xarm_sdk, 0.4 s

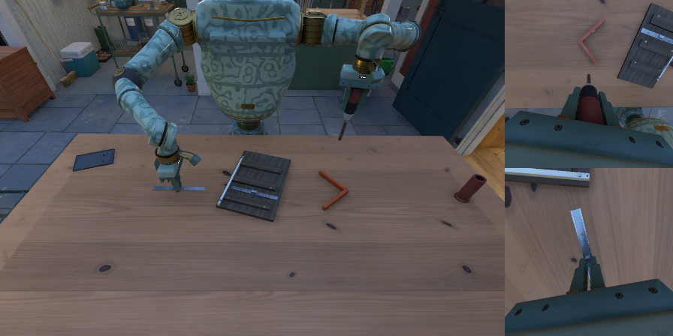R 558 -225 80, 0 0 -100, 100 1 0, 7. L 408 331 294, 0 -1 -100, -22 -98 1, 32. Base. Camera 1105 21 690, -72 0 -69, -1 100 1
right.set_servo_cartesian([557.6, -224.6, 80.2, -179.8, 0.3, 90.4])
right.set_gripper_position(51)
left.set_servo_cartesian([407.7, 331.0, 294.1, 179.4, -0.1, -12.8])
left.set_gripper_position(244)
base.move(0.0, 0.0, 0.0)

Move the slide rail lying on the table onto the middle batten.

right.set_servo_cartesian([549.4, -185.0, 81.4, -180.0, 0.2, 58.0])
right.set_gripper_position(0)
left.set_servo_cartesian([410.9, 340.6, 297.4, 179.7, 0.1, -12.9])
left.set_gripper_position(167)
base.move(0.0, 0.1, 0.0)
